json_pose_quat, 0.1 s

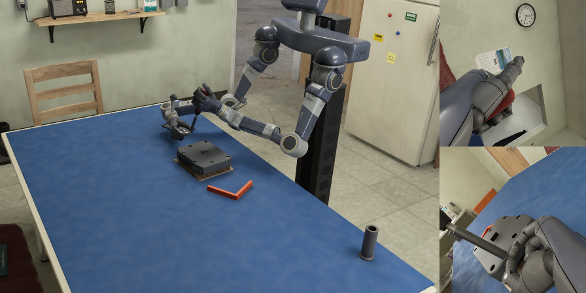R 502 -163 839, -49 85 -17, 87 50 -1, 0, tips 18 37 106, 19 53 109, 7 45 63, -10 43 56, -22 42 51. L 481 -150 1064, 27 -77 58, -86 -46 -20, 0, tips 69 -94 79, 21 -47 90, 5 -36 80, -11 -30 66, -27 -39 72. Base. Camera 1361 1496 1728, -46 -76 -45, -86 51 2
{"right": {"position": [0.502, -0.163, 0.839], "rotation": [0.560, -0.387, -0.660, -0.317], "gripper": 0.000, "thumb": [0.018, 0.037, 0.106], "index": [0.019, 0.053, 0.109], "middle": [0.007, 0.045, 0.063], "ring": [-0.010, 0.043, 0.056], "little": [-0.022, 0.042, 0.051]}, "left": {"position": [0.481, -0.150, 1.064], "rotation": [0.416, 0.337, -0.308, 0.786], "gripper": 0.000, "thumb": [0.069, -0.094, 0.079], "index": [0.021, -0.047, 0.090], "middle": [0.005, -0.036, 0.080], "ring": [-0.011, -0.030, 0.066], "little": [-0.027, -0.039, 0.072]}, "base": [0.000, 0.000, 0.000]}

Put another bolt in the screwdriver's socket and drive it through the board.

{"right": {"position": [0.502, -0.163, 0.840], "gripper": 0.007, "thumb": [0.018, 0.029, 0.106], "index": [0.018, 0.064, 0.109], "middle": [0.007, 0.044, 0.067], "ring": [-0.010, 0.042, 0.058], "little": [-0.022, 0.041, 0.052]}, "left": {"position": [0.482, -0.150, 1.065], "rotation": [0.415, 0.337, -0.310, 0.786], "thumb": [0.065, -0.095, 0.080], "index": [0.022, -0.045, 0.085], "middle": [0.005, -0.037, 0.074], "ring": [-0.011, -0.032, 0.062], "little": [-0.028, -0.039, 0.070]}}
